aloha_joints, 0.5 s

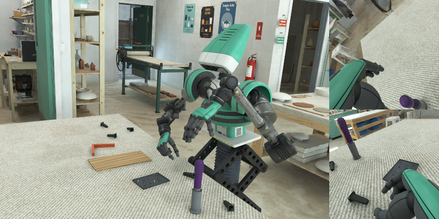R joints 12 50 -37 132 60 -43 36, 326 -2 77, -31 63 -71, 90 44 1, 20, tips 15 22 124, 15 71 125, 6 43 74, -10 40 66, -21 39 60. L joints 37 58 8 124 63 -106 26, 445 341 315, 0 0 -100, -100 0 0, 96, tips 15 12 123, 21 -106 124, 4 -106 125, -13 -107 122, -28 -104 102. Torso joints 230. Base. Camera 1093 1198 686, -49 -84 -25, -87 49 5
[0.647, 1.015, 0.140, 2.172, 1.093, -1.853, 0.452, 1.00, 0.015, 0.012, 0.123, 0.021, -0.106, 0.124, 0.004, -0.106, 0.125, -0.013, -0.107, 0.122, -0.028, -0.104, 0.102, 0.206, 0.880, -0.650, 2.300, 1.042, -0.757, 0.625, 0.21, 0.015, 0.022, 0.124, 0.015, 0.071, 0.125, 0.006, 0.043, 0.074, -0.010, 0.040, 0.066, -0.021, 0.039, 0.060, 0.230, 0.000, 0.000, 0.000]

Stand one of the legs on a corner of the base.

[0.646, 1.015, 0.142, 2.172, 1.093, -1.853, 0.452, 1.00, 0.015, 0.012, 0.123, 0.021, -0.106, 0.124, 0.004, -0.106, 0.125, -0.013, -0.107, 0.122, -0.028, -0.104, 0.102, 0.171, 0.781, -0.699, 2.280, 0.863, -0.763, 0.704, 0.21, 0.015, 0.022, 0.124, 0.015, 0.071, 0.125, 0.006, 0.043, 0.074, -0.010, 0.040, 0.066, -0.021, 0.039, 0.060, 0.230, 0.000, 0.000, 0.000]
